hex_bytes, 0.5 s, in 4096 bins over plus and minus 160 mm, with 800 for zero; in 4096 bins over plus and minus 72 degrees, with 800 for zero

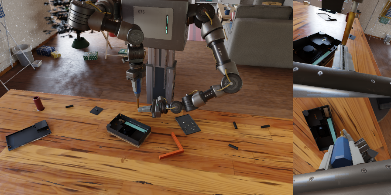R -60 636 893, -1 100 0, 52 0 86, 34. L -50 791 893, -98 16 11, 11 0 99, 2. Base. Camera 892, -1 62 78, 100 2 0

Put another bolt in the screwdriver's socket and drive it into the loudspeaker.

7FF80C8147FF8036AEFFF800800800800800800FFF800800800
